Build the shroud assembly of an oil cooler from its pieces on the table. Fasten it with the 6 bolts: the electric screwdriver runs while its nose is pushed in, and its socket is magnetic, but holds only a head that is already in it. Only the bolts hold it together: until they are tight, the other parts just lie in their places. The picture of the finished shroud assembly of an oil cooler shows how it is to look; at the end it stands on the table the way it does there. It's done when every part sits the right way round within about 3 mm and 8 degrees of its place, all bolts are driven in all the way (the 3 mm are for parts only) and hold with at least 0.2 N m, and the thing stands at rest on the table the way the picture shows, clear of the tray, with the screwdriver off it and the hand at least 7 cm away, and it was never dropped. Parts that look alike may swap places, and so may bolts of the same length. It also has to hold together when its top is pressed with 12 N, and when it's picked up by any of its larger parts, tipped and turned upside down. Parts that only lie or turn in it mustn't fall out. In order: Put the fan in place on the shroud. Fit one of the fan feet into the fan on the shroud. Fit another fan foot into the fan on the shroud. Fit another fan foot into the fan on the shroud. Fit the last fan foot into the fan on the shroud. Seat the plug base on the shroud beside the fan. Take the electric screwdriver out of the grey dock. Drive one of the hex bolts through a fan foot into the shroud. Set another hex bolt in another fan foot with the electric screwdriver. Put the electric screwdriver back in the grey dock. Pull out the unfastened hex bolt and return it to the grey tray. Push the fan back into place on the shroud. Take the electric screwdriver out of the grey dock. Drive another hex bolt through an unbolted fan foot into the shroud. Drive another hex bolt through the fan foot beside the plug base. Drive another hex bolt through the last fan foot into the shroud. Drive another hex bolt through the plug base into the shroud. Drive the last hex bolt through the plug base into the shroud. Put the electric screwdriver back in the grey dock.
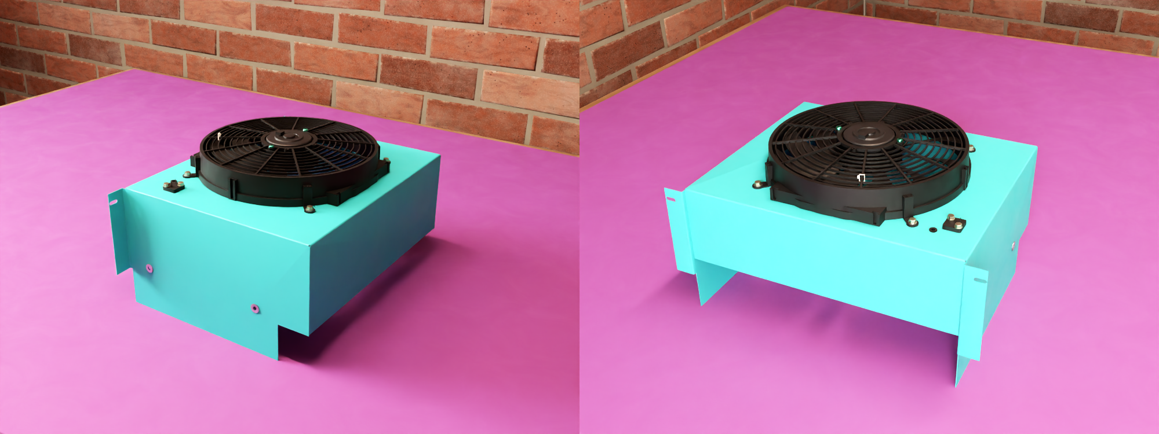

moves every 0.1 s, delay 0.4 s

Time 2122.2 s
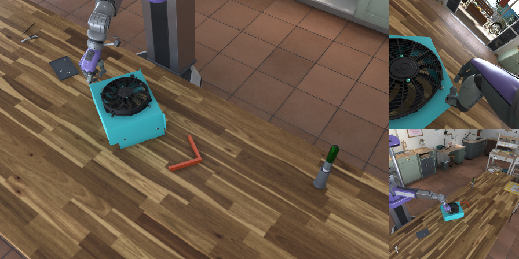C550 R400787553511599505445510417000t518532602i519559602m507534582r492531574l483531565e410734601

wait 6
R500502501
R501507501
R502511501
R502512501
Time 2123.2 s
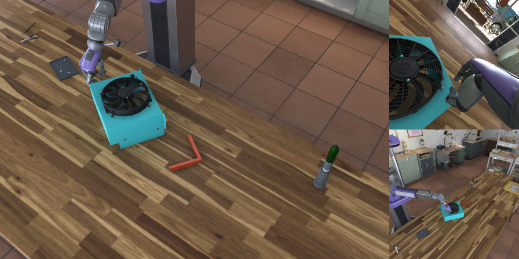C550 R400787553511599505445510417002t518532604i518563604m507536586r492532579l482532571e410734601

R502513500
R502513500
R502512500
R502512501
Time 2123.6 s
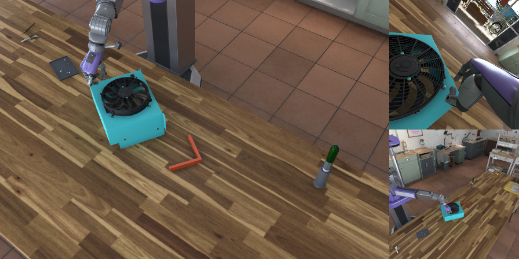C550 R401791553511599505445510417002t518532604i518563604m507536586r492532579l482532571e411738600

R501509501
hold
R500500501
hold
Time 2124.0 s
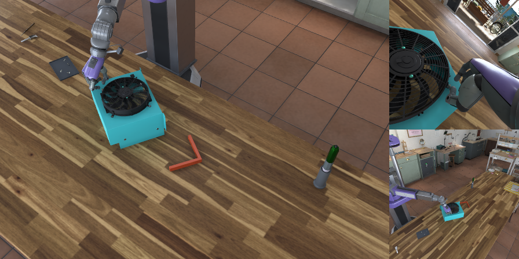C550 R402797553511599505445510417002t518532604i518563604m507536586r492532579l482532571e412743600

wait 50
R500500501
R500503501
R500505501
R500504502
R500503502
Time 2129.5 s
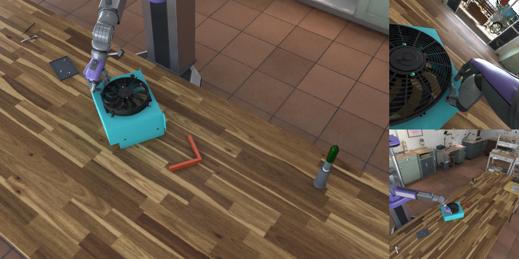C550 R402798553511599505445510417002t518532604i518563604m507536586r492532579l482532571e412744600

R500502501
R499501500
R499500501
hold
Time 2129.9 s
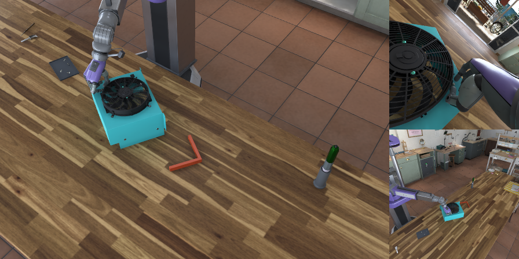C550 R402800553511599505445510417002t518532604i518563604m507536586r492532579l482532571e412746600

hold
hold
hold
hold
